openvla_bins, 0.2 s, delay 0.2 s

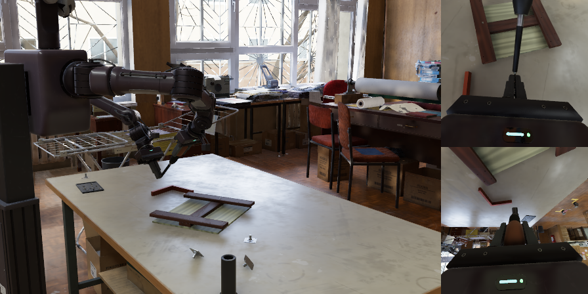R -161 20 1899, -48 60 64, -70 17 -69, 35. L -257 118 2021, 44 86 -27, -71 15 -68, 2. Base. Camera 651, 0 -98 -21

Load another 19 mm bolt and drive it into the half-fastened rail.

128 128 128 143 110 108 0 128 127 129 128 128 128 0 128 128 128
